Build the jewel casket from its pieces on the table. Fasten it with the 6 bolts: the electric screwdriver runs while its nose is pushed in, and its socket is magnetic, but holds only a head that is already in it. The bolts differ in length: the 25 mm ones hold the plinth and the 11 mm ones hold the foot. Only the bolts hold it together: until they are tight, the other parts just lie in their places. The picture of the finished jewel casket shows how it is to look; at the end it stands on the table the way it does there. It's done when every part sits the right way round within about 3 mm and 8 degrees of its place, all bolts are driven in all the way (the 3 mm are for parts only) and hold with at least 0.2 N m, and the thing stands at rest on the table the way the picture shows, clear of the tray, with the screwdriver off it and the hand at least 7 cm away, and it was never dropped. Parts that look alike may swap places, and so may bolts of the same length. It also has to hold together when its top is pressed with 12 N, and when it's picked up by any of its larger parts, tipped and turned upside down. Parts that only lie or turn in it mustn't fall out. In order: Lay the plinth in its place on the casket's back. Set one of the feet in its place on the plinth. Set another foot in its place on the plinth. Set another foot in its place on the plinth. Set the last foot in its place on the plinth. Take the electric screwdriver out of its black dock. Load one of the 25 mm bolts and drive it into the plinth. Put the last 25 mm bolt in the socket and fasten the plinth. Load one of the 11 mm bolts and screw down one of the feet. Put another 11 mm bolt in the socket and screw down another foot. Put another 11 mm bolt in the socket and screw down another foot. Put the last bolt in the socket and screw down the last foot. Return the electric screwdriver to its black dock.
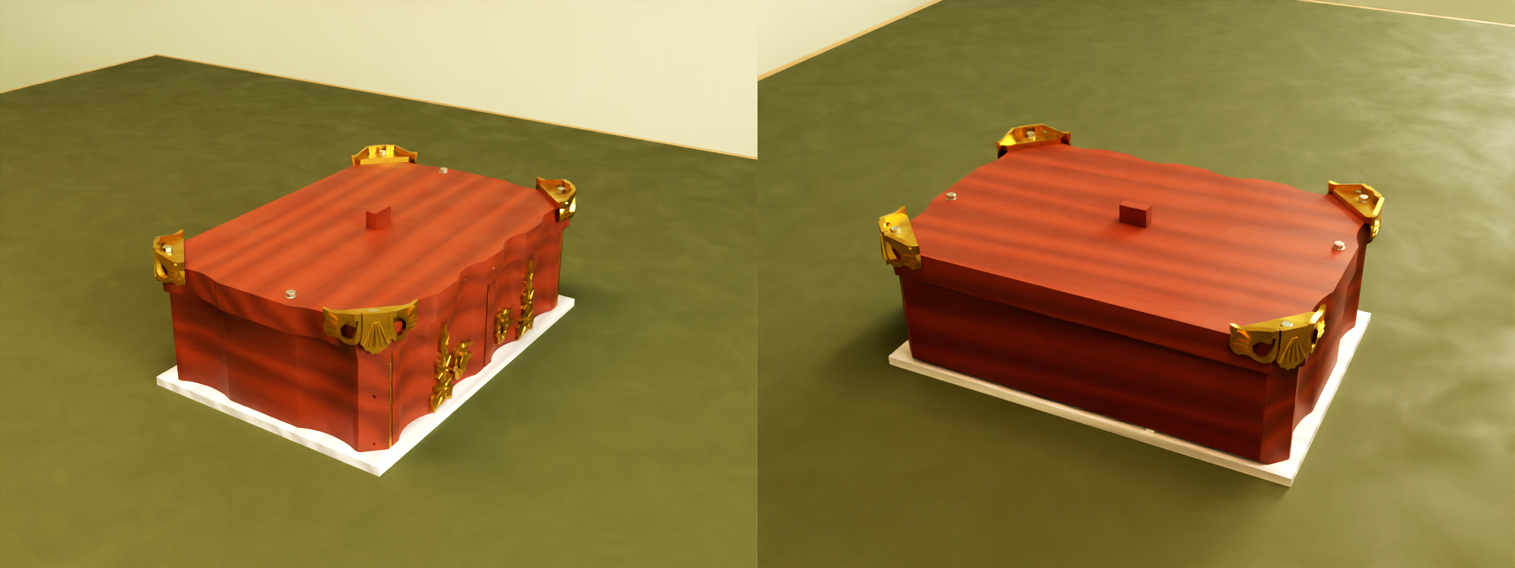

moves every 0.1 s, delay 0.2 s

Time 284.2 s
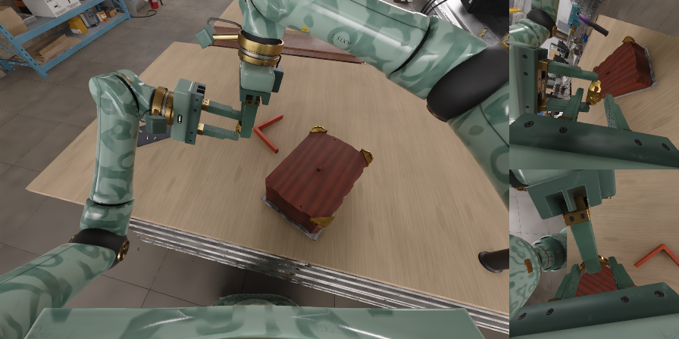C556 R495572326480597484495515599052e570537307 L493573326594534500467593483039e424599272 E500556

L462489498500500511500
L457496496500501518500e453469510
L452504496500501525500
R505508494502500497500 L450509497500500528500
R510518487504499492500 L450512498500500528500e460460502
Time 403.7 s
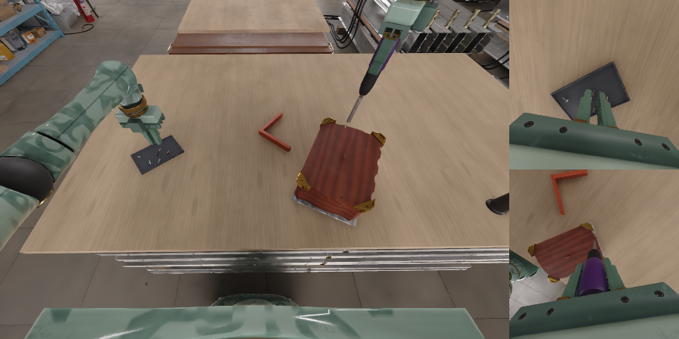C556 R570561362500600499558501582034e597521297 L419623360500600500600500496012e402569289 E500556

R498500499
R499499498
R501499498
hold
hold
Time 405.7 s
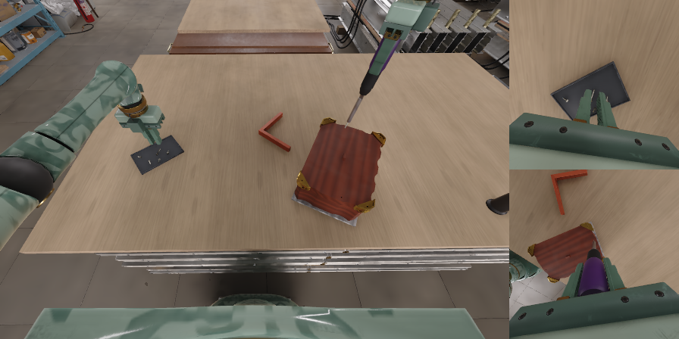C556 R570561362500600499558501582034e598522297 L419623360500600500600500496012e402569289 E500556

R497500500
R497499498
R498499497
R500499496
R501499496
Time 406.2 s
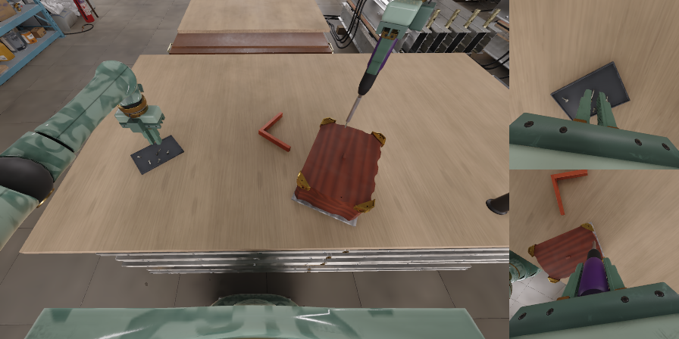C556 R569561362501600499558500582034e597522297 L419623360500600500600500496012e402569289 E500556

R502500498
R503499500
R503499500
R501500501
R499500501
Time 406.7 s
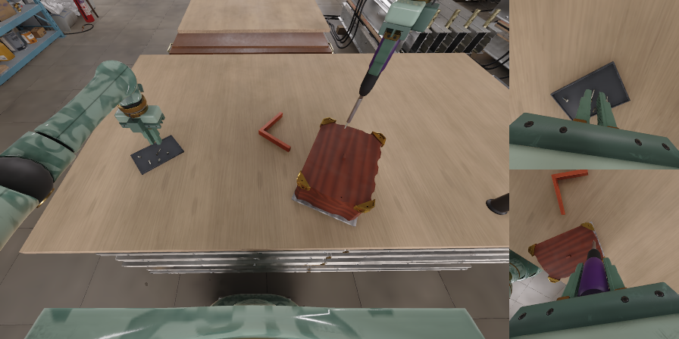C556 R570561361500600499558501582034e598522296 L419623360500600500600500496012e402569289 E500556

R498500500
hold
hold
hold
hold
hold
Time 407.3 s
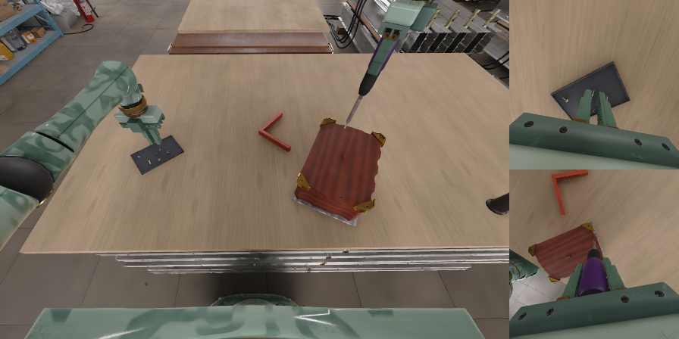C556 R570561361500600499558501582034e598522297 L419623360500600500600500496012e402569289 E500556

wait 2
R500499500
R500497500
hold
R499497500
R499498500
R499499500
hold
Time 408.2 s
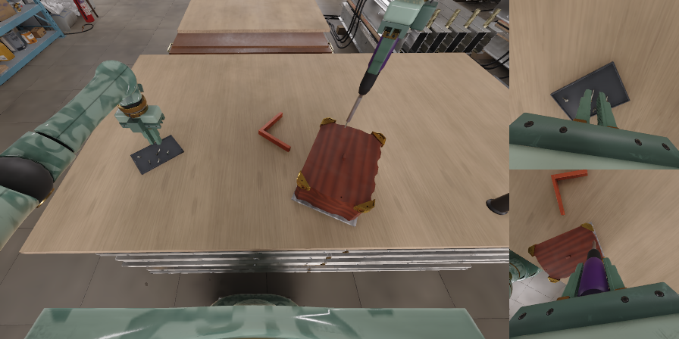C556 R570561362500600499558500582034e597522297 L419623360500600500600500496012e402569289 E500556

hold
R500499499
hold
hold
R501500499
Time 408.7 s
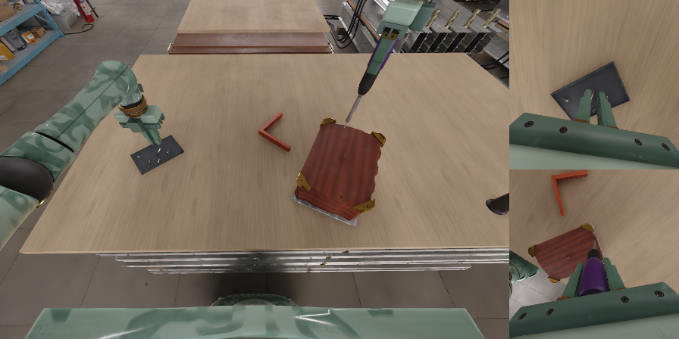C556 R569561362500600499558500582034e597522297 L419623360500600500600500496012e402569289 E500556

R500500499
R500498499
hold
hold
hold
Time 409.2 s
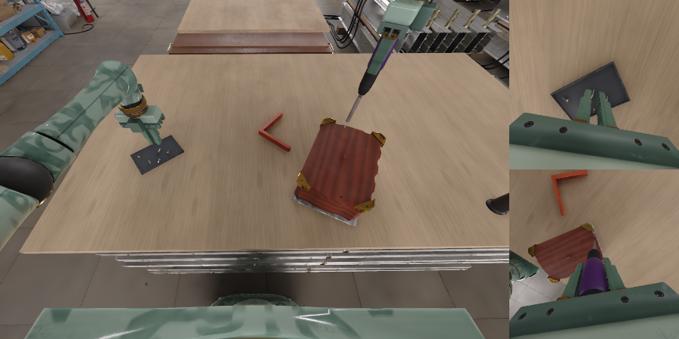C556 R570561362500600499558500582034e597522297 L419623360500600500600500496012e402569289 E500556

hold
hold
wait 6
R499499499
R498500498
R499500497
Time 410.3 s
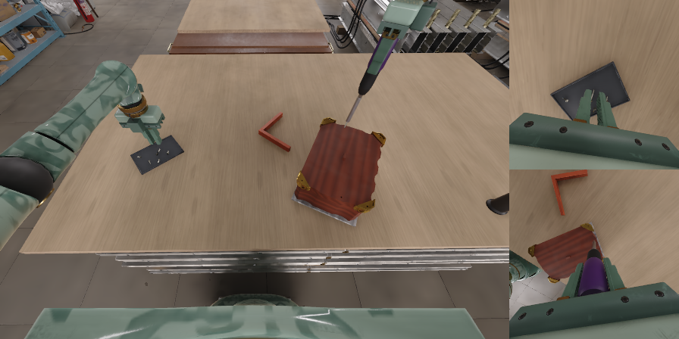C556 R569561362500600499558500582034e597522297 L419623360500600500600500496012e402569289 E500556

R501500498
R502500499
R502500499
R502500500
R501500501
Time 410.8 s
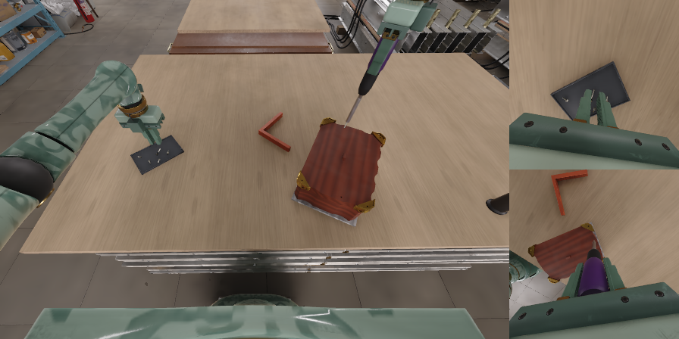C556 R570561361500600500558500582034e598522297 L419623360500600500600500496012e402569289 E500556

R500500502
R499500501
R498499500
R498499499
R498499498
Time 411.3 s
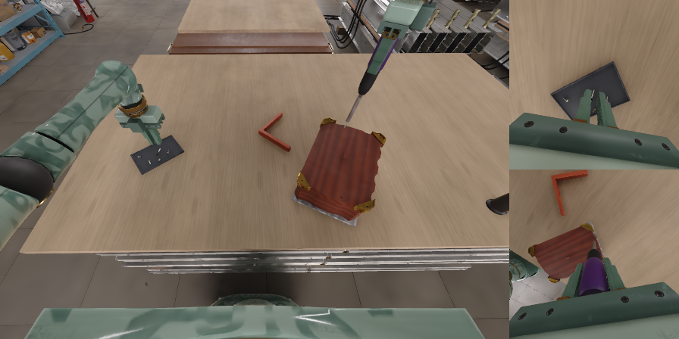C556 R570561362500600499558501582034e597522298 L419623360500600500600500496012e402569290 E500556

R499499497
R500499497
R502499497
R503499498
R503500500
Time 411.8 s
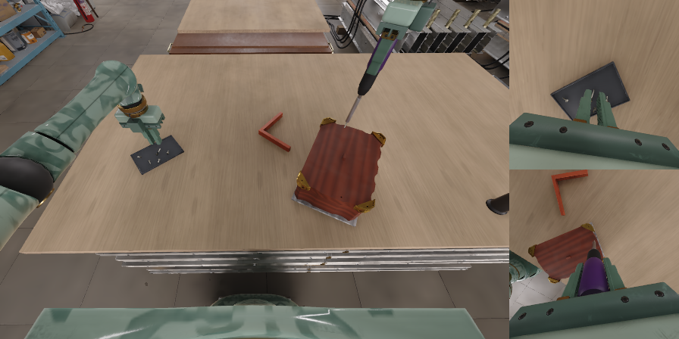C556 R569561361501600500558500582034e598522297 L419623360500600500600500496012e402569289 E500556

R502500501
R501499502
R500500502
R498500502
R497499500
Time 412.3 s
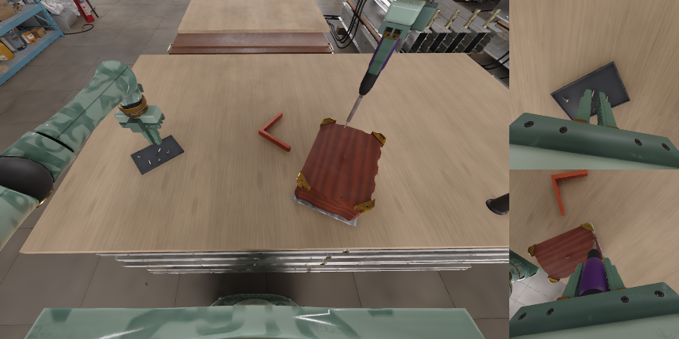C556 R570561362500600499558501582034e597522297 L419623360500600500600500496012e402569289 E500556

R498499499
R500499498
R501499497
hold
hold
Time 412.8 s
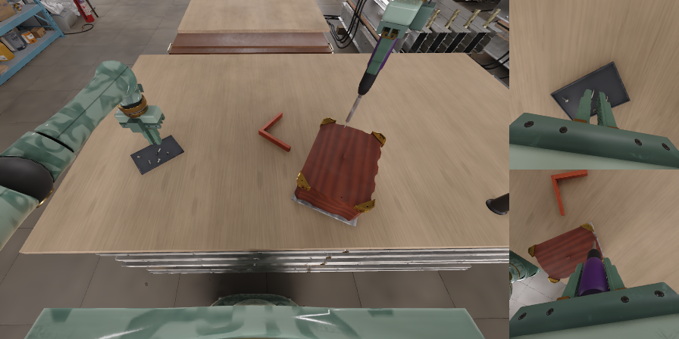C556 R570561362501600499558500582034e597522297 L419623360500600500600500496012e402569289 E500556

hold
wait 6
R500498499
R500497499
R501497498
R502497498
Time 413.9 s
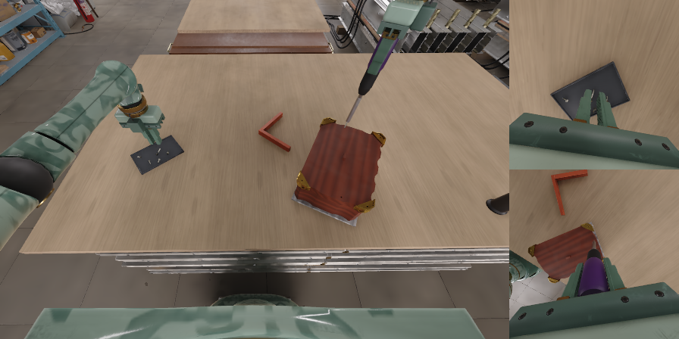C556 R570561362500600499558500582034e597522297 L419623360500600500600500496012e402569289 E500556

R502498498
R501499499
hold
R500499499
R500500499
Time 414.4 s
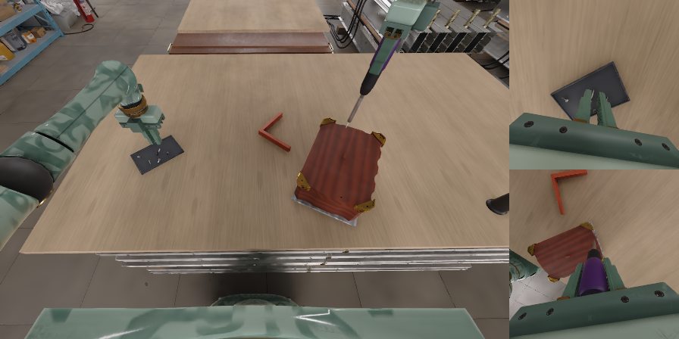C556 R571561361500600499558500582034e598522297 L419623360500600500600500496012e402569289 E500556

R500500499
hold
R499500499
R500498499
hold
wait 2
